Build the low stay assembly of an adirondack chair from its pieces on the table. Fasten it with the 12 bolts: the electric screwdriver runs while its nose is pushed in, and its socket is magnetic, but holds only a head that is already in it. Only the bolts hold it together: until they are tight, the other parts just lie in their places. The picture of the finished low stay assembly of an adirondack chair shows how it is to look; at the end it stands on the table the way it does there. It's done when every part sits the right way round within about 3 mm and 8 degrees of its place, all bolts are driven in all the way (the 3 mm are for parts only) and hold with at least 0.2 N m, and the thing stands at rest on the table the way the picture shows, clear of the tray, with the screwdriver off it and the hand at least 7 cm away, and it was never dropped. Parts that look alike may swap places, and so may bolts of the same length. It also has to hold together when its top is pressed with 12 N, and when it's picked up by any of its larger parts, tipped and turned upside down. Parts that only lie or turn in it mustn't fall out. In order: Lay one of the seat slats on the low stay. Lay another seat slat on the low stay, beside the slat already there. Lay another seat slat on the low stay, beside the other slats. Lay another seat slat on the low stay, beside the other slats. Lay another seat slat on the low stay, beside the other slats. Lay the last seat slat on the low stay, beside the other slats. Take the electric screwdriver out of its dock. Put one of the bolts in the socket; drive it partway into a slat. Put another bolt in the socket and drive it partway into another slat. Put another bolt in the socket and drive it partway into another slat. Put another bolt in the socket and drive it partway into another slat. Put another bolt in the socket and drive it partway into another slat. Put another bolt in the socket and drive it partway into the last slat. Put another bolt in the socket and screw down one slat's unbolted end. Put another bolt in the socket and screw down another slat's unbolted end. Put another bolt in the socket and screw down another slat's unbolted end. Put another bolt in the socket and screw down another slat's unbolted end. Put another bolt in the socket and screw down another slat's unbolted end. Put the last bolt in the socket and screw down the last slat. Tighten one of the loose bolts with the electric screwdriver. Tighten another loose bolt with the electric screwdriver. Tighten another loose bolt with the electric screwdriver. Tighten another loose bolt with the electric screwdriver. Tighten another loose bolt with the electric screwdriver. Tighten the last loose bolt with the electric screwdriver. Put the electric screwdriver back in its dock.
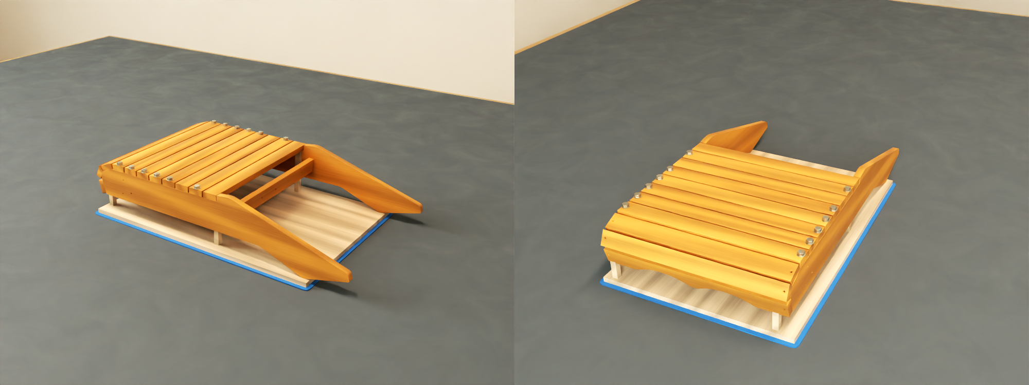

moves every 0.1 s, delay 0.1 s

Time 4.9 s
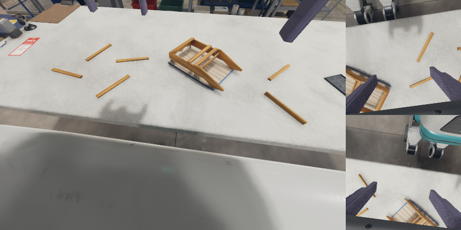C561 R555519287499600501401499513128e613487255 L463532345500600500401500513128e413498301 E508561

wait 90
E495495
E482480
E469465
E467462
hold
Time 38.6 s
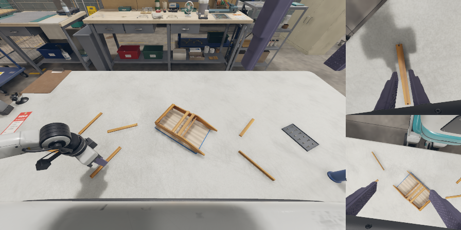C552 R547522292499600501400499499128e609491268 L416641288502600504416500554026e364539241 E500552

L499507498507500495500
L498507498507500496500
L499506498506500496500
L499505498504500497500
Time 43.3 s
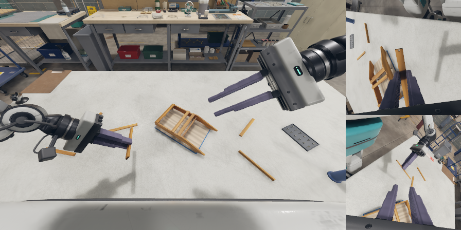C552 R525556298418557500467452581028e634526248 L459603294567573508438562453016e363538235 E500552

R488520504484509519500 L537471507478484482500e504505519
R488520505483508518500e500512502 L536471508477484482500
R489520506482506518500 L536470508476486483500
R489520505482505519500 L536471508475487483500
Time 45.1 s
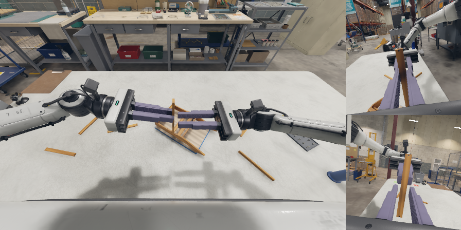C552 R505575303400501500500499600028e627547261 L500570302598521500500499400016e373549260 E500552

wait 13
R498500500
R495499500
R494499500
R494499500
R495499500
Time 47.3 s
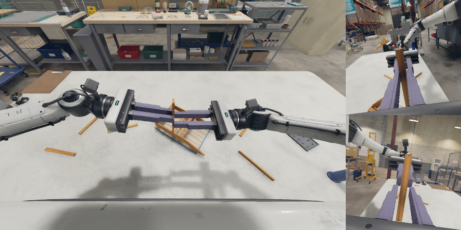C552 R501574303400501500500499600028e626549264 L500570302598521500500499400016e373549260 E500552

hold
hold
L501500500
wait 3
R499499499500500500485
hold
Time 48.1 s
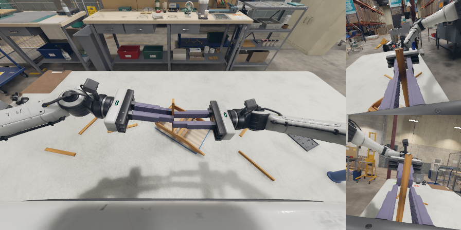C552 R500574303400501500500499600028e625549264 L499570302598521500500499400016e373549260 E500552

hold
hold
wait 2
R499500499500500500496
hold
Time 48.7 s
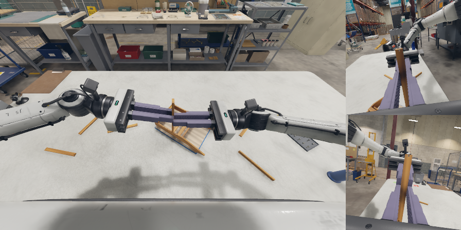C552 R500574303400501501501500600016e625549264 L499570302598521500500499400016e373549260 E500552

hold
Re498546477
hold
hold
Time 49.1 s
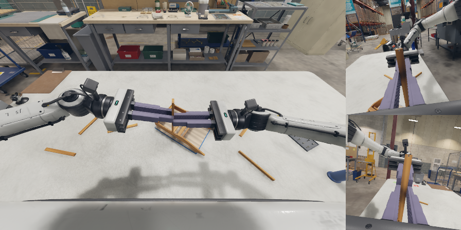C552 R500574302400501500500500600016e626553262 L499570302598521500500499400016e373549260 E500552

hold
hold
hold
hold
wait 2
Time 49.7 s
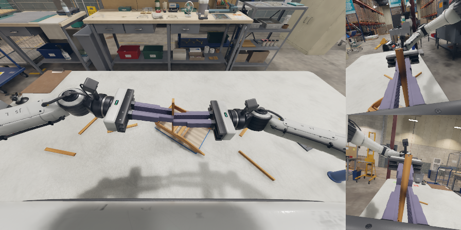C552 R500574303400501501501499600016e625560258 L499570302598521500500499400016e373549260 E500552

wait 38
L501500500500499500515
hold
R499500500
hold
L501500498
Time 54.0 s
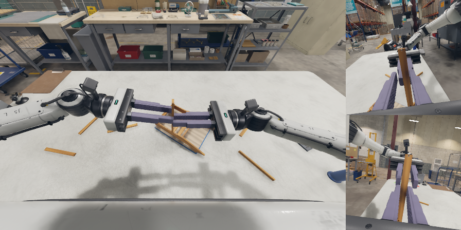C552 R500574302400501500500499600016e625560258 L499570303598521501501499400030e372548260 E500552

R502500502 L498500498
R505500502 L491500498500501500504
R510501501501500499500 L475500500500501502500
R513504503502500497500 L460503500500500504500
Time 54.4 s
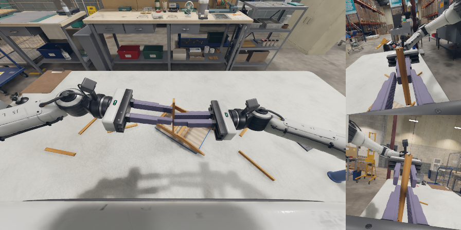C552 R501574303400501501501499600016e625560257 L498570302598521500500500400034e372548258 E500552

R510510507505500491500 L454512500501500508500
R506516511509499486500 L453520500502501512500
R503518514510498483500 L453524500502501514500
R502518514510498483500 L453525500501501515500
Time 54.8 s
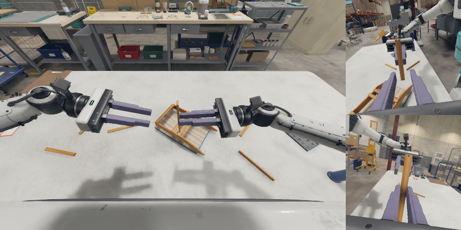C552 R506578306401513501500491600016e627555258 L479574302595533500500501400034e366543247 E500552

R502518514510498483500 L452525499501501515500
R503518514509497483500 L452525499502501515500
R503518513509496483500 L453524500502501514500
R504519513509495483500 L453524500501502514500
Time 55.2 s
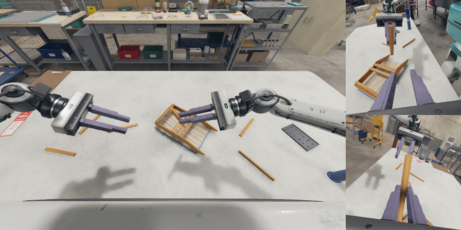C552 R506586312407538500491477597016e625549265 L457585302585553501499503400034e363538238 E500552

R504518513509495483500e489482520 L452524500501502515500
R504518514509495483500 L452523500501501515500
R504517514508494483500 L452523500501501514500
R504517513507494483500 L452523499501502514500
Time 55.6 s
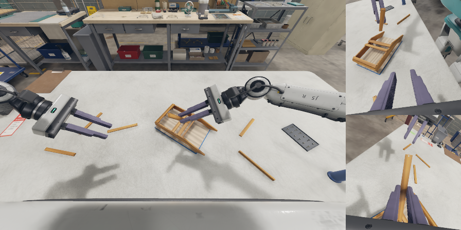C552 R508594318420560501477468592016e620542273 L436596302572570500496505400034e362536233 E500552

R505517513507493483500 L451522499501502515500
R505516513507492483500 L451522499501501515500
R505516512507492484500 L452522500501501515500
R505516512506492484500 L452523500501502514500
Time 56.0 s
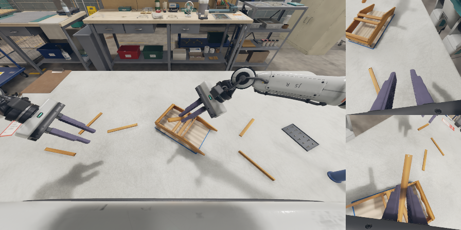C552 R509601323438578500458467585016e612536282 L414606301555583500492505400034e362535230 E500552

R505516513505492483500e474486520 L451523500501502514500
R505515513505491483500 L451522499501501515500e500500499
R505515513505491483500e470490518 L451521499501501515500
R506516513504491483500 L450521499500502515500
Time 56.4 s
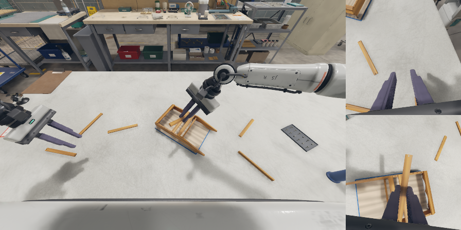C552 R512610330462593500437474574016e597531293 L390617301534594500489504401034e362535229 E500552

R506514514503490484500 L450521500500502514500
R506516513502490484500 L451522499501502514500
R506517513502491483500 L450521500501502515500
R505519512502491485500 L454521499500501514500
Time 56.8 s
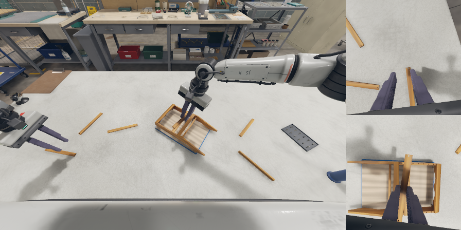C552 R514617336487599500423489562016e582530299 L368627300513599500485502401034e362536230 E500552

R503520508501494491500 L467524500500501510500
R501518504500498496500 L482524500500501506500
R501513501 L493519500
R500509500 L498515500
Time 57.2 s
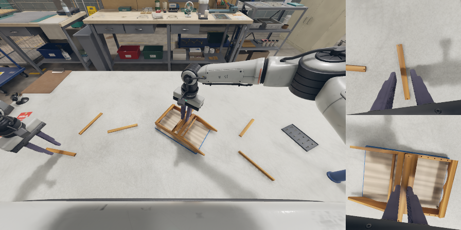C552 R515624339499600501417499556016e575533301 L356636300501600499483499401034e363538233 E500552

R500505500501500500500 L500509500
R500503500 L501504500
L500501500
hold
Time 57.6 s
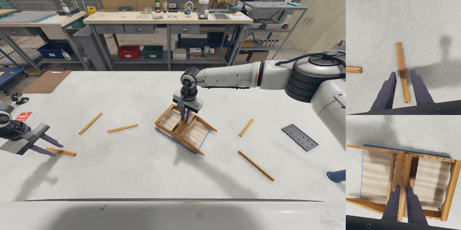C552 R516627339499600501417499556016e575534301 L355640300500600499483499401034e363540234 E500552

L500500500
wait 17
R498501498
R497502497500499500500
R498503497
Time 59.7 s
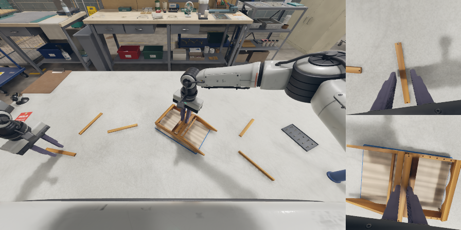C552 R515627338499600501417499556016e575534301 L355640300500600499483499401034e363540234 E500552

R499503498
R499503499
R500503500
hold
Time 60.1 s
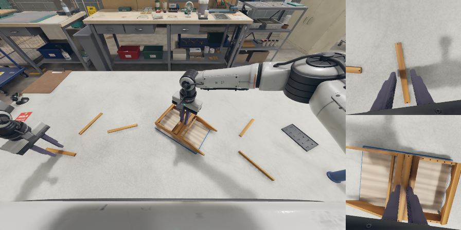C552 R515629338499600501417499556016e574535301 L355640300500600499483499401034e363540234 E500552

R500501500
R500501500
R500501500
R500501500
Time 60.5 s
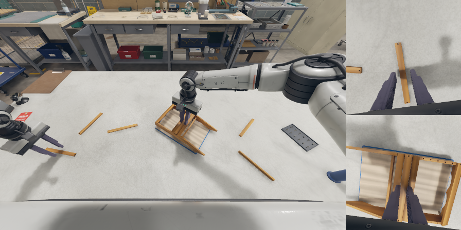C552 R515629338499600501417499556016e574535301 L355640300500600499483499401034e363540234 E500552

R500501500
R500502500
hold
R500500500
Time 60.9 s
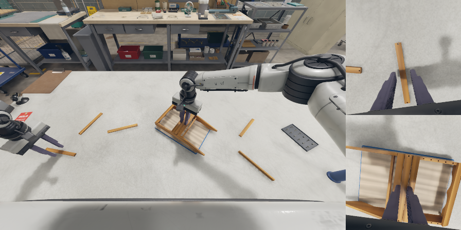C552 R515630338499600501417499556016e574536301 L355640300500600499483499401034e363540234 E500552

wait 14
R500500500500500500515
R500500500500500500507
hold
hold
hold
hold
